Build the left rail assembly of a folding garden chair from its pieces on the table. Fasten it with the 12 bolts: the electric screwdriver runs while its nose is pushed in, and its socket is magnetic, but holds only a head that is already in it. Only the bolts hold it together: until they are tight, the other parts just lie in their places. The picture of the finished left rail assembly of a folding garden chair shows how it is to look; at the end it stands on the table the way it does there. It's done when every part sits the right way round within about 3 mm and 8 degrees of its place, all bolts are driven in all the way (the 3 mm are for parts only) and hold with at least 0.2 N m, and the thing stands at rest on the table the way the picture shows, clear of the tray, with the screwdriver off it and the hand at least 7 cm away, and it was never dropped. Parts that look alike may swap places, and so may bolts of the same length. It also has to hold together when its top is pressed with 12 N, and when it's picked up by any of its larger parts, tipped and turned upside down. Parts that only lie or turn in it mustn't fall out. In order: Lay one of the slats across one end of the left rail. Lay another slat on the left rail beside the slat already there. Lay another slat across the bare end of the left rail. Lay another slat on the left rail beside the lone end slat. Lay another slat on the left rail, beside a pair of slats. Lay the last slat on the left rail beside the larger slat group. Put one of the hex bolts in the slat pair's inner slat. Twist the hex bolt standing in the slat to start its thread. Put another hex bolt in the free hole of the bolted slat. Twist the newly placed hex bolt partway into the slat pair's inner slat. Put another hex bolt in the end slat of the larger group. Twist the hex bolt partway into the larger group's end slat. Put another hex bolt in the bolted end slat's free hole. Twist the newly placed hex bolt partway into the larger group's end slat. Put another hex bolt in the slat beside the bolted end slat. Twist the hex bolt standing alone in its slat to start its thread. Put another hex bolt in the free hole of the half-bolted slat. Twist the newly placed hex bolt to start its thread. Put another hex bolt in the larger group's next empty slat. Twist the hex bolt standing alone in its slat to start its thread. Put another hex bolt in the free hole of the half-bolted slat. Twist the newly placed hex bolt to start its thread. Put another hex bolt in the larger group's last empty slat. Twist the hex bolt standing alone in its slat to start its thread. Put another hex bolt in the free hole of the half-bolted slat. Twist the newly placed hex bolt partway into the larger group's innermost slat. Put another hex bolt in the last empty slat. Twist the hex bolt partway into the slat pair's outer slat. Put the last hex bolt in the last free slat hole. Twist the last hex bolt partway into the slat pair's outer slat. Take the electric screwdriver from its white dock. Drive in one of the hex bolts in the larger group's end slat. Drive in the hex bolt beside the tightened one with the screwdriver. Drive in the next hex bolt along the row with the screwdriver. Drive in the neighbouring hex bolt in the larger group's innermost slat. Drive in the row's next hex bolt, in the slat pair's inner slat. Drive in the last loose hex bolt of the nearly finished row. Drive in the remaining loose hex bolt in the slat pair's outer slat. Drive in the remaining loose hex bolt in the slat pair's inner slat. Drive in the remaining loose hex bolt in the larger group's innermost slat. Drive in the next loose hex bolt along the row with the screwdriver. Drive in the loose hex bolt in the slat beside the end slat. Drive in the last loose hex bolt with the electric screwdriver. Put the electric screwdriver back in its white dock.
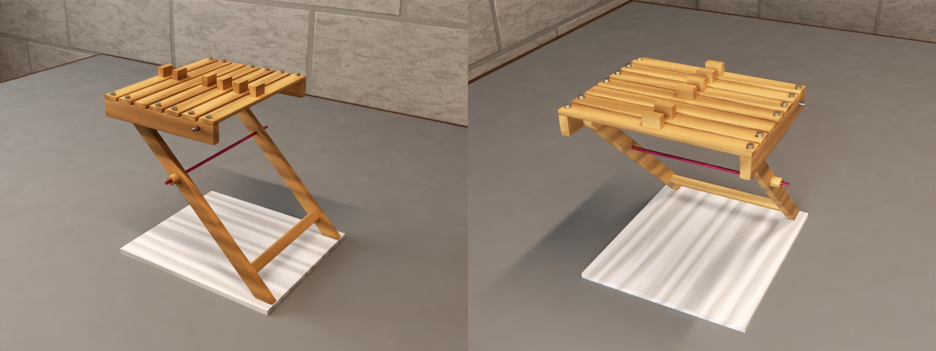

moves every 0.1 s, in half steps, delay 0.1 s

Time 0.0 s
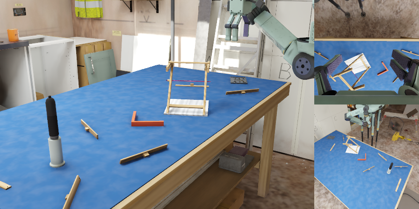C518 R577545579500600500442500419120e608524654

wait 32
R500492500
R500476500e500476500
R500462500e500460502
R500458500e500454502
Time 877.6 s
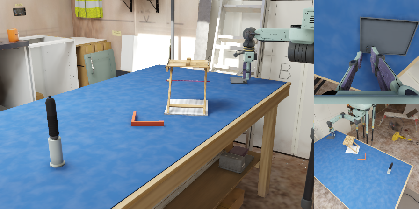C518 R630622745501600500502500600023e705559696

R492502504500432500500
R492502504500432500500
R490500502500434500500
R490500502500432500500
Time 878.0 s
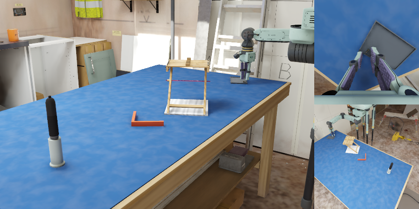C518 R628623746501600500460500592023e704560697

R490502502500432500500
R492502502500432500500
R492502502500436500500e494510504
R492504502500446500500
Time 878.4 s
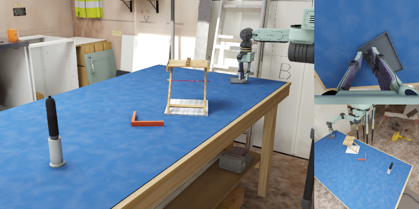C518 R626623746500600500422500562023e703560698

R494508500500462500500
R496510500500478500500
R498512500500490500500
R498512500
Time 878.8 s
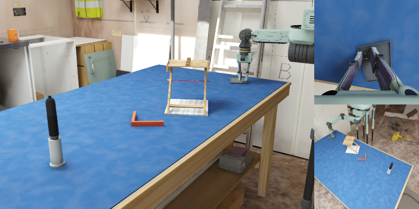C518 R625624746500600500406500535023e702562699

R498508500
R496504502
R494502504
R490500504
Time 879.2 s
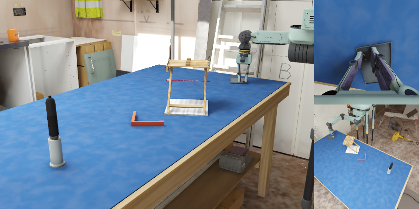C518 R624626746500600500406500535023e701562699

R486498504
R484498506
R486500506
R486500506
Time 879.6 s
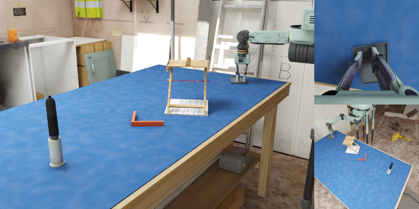C518 R621626748500600500406500535023e698562701

R486500506
R486502506
R488502504
R492500502
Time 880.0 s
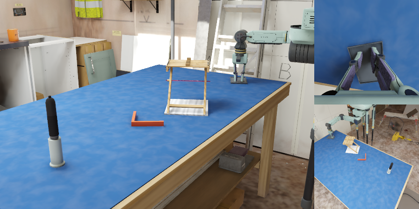C518 R619626749500600500406500535023e696562702

R498498500
R502490500
R502484500
R502482500
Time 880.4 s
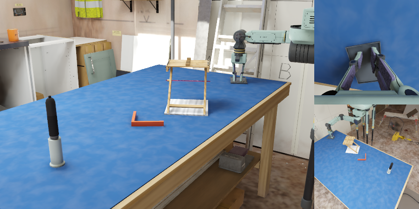C518 R618624749500600500406500535023e695561702

R502488500
hold
hold
R500500498
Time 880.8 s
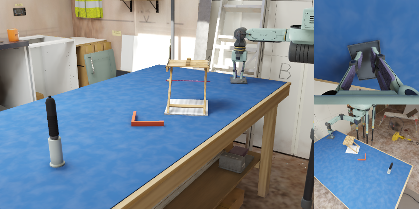C518 R618622749500600500406500535023e696560702

hold
hold
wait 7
R502500502500504500500
R504500502500510500489
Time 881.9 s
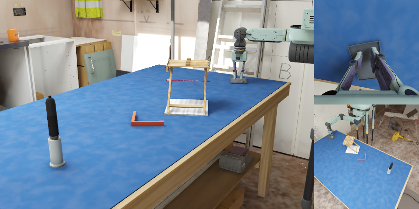C518 R618622749500600500406500535023e696560702

R508500502500524500500
R514500500500536500500
R520500500500548500500
R522500502500558500500
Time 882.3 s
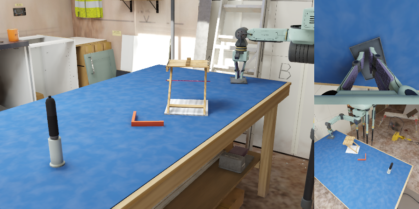C518 R621622749500600500418500557012e698560701

R524498504500564500500
R524498502500564500500
R524498502500564500500
R524500504500564500500e516506492
